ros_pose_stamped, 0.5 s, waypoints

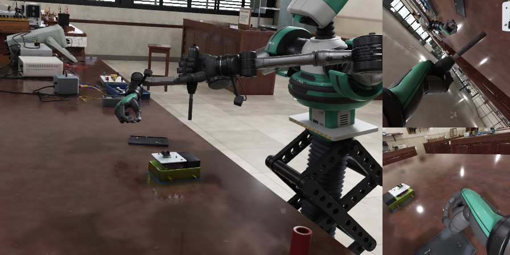R 653 -245 82, -21 68 -70, 93 36 6, 0, tips 17 40 106, 19 53 108, 7 44 68, -10 42 59, -21 41 54. L 636 82 319, 99 -8 -10, 10 98 16, 0, tips 35 -64 103, 20 -40 66, 5 -39 66, -10 -34 62, -22 -33 59. Base. Camera 1106 1400 540, -37 -89 -26, -93 36 8
right_pose: {position: {x: 0.6528, y: -0.2452, z: 0.0818}, orientation: {x: -0.514, y: -0.767, z: -0.241, w: 0.299}}
right_gripper: {position: 0.0000}
right_thumb: {thumb_x: 0.0175, thumb_y: 0.0403, thumb_z: 0.1058}
right_index: {index_x: 0.0189, index_y: 0.0533, index_z: 0.1078}
right_middle: {middle_x: 0.0067, middle_y: 0.0441, middle_z: 0.0676}
right_ring: {ring_x: -0.0096, ring_y: 0.0416, ring_z: 0.0593}
right_little: {little_x: -0.0212, little_y: 0.0409, little_z: 0.0539}
left_pose: {position: {x: 0.6359, y: 0.0822, z: 0.3192}, orientation: {x: 0.091, y: 0.737, z: 0.029, w: 0.669}}
left_gripper: {position: 0.0000}
left_thumb: {thumb_x: 0.0349, thumb_y: -0.0643, thumb_z: 0.1027}
left_index: {index_x: 0.0202, index_y: -0.0396, index_z: 0.0655}
left_middle: {middle_x: 0.0052, middle_y: -0.0387, middle_z: 0.0664}
left_ring: {ring_x: -0.0098, ring_y: -0.0344, ring_z: 0.0615}
left_little: {little_x: -0.0220, little_y: -0.0327, little_z: 0.0589}
base: {forward: 0.0000, left: 0.0000, turn_left: 0.000}

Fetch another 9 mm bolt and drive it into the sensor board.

right_pose: {position: {x: 0.6558, y: -0.2235, z: 0.1026}, orientation: {x: -0.513, y: -0.686, z: -0.351, w: 0.379}}
right_thumb: {thumb_x: 0.0178, thumb_y: 0.0417, thumb_z: 0.1049}
right_index: {index_x: 0.0191, index_y: 0.0516, index_z: 0.1066}
right_middle: {middle_x: 0.0066, middle_y: 0.0441, middle_z: 0.0678}
right_ring: {ring_x: -0.0097, ring_y: 0.0411, ring_z: 0.0599}
right_little: {little_x: -0.0211, little_y: 0.0406, little_z: 0.0541}
left_pose: {position: {x: 0.6433, y: -0.0292, z: 0.3368}, orientation: {x: 0.087, y: 0.739, z: 0.024, w: 0.668}}
left_thumb: {thumb_x: 0.0344, thumb_y: -0.0654, thumb_z: 0.1021}
left_index: {index_x: 0.0207, index_y: -0.0461, index_z: 0.0591}
left_middle: {middle_x: 0.0062, middle_y: -0.0446, middle_z: 0.0564}
left_ring: {ring_x: -0.0113, ring_y: -0.0414, ring_z: 0.0545}
left_little: {little_x: -0.0220, little_y: -0.0397, little_z: 0.0494}
base: {forward: -0.0001, left: 0.0000, turn_left: 0.000}
